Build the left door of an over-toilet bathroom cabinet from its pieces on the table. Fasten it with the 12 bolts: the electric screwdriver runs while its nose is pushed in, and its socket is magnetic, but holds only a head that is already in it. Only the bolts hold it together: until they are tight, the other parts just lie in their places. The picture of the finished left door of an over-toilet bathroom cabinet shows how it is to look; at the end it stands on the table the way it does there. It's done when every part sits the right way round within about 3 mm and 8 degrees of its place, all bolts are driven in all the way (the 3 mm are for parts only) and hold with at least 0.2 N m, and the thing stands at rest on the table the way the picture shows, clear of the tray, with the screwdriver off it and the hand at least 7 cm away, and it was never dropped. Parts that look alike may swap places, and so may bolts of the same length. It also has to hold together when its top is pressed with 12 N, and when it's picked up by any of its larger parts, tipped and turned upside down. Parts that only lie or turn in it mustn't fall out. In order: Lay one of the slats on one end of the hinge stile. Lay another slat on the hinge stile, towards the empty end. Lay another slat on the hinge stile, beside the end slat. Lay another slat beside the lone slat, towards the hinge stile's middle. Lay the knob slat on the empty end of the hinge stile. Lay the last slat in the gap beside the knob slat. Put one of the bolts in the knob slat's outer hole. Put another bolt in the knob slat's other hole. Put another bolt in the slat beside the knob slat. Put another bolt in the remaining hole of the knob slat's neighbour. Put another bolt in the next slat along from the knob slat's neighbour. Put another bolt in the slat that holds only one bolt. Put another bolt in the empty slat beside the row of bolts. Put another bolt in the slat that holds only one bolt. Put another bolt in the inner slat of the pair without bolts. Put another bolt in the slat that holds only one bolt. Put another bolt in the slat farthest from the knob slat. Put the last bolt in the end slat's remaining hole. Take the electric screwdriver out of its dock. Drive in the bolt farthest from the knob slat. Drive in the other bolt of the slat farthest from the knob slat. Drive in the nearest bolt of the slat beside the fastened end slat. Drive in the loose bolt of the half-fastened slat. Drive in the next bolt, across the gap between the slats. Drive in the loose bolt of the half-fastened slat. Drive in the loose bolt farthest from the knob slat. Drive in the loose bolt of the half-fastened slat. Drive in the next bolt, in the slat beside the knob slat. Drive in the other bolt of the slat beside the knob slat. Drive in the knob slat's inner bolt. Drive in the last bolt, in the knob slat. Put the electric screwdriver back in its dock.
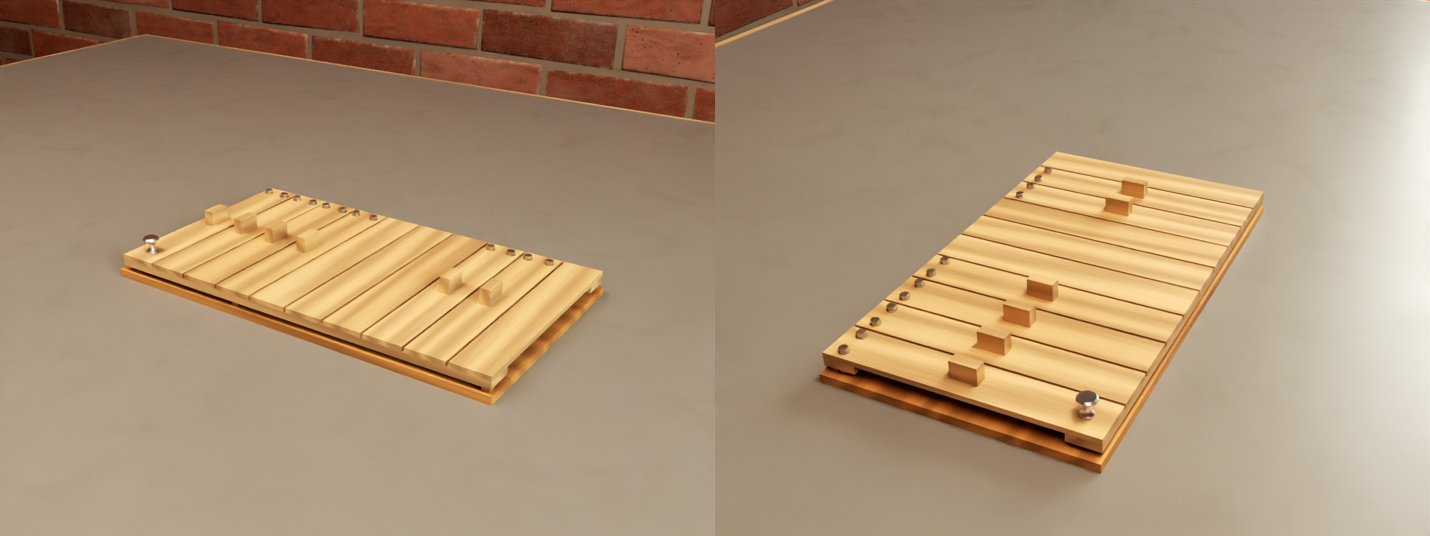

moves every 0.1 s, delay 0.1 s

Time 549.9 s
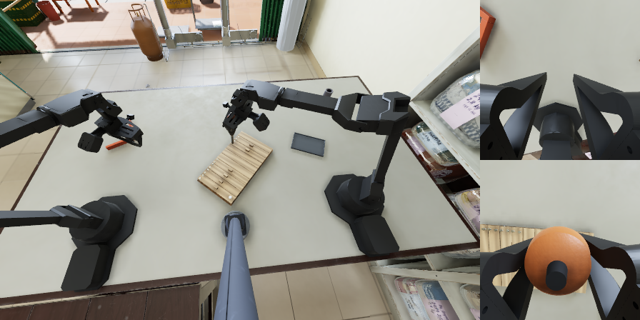C560 R491632365472595516545498589037 L406629341507600502594494465034 E494560

hold
hold
hold
hold
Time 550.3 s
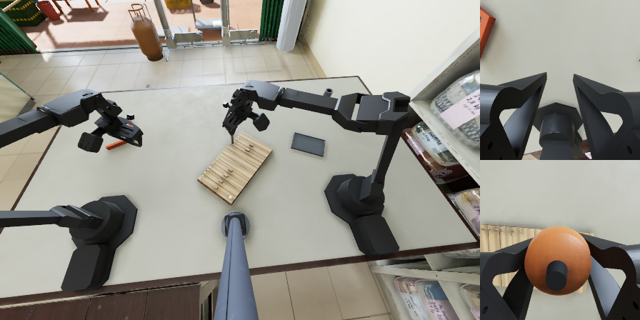C560 R491632365473595516545498589037 L406629341507600502594494465034 E494560

hold
hold
hold
hold
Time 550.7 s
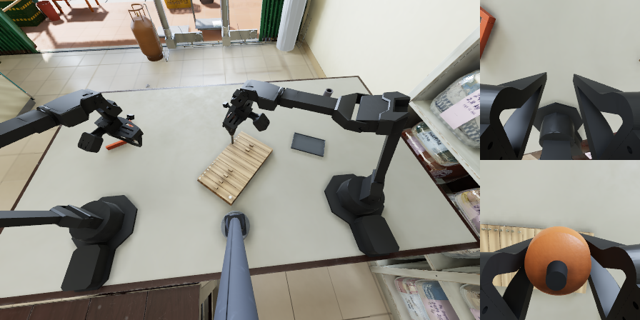C560 R491632365473595516545498589037 L406629341507600502594494465034 E494560

hold
hold
hold
hold
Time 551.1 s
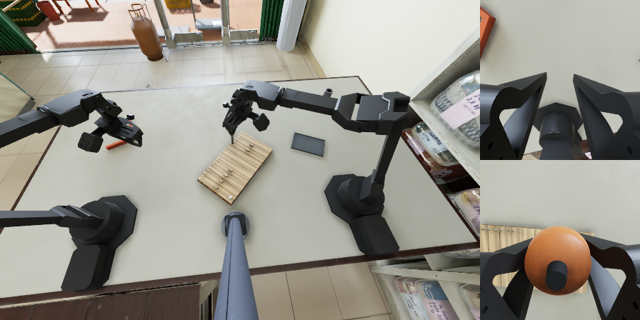C560 R491632365473595516545498589037 L406629341507600502594494465034 E494560

hold
hold
hold
hold
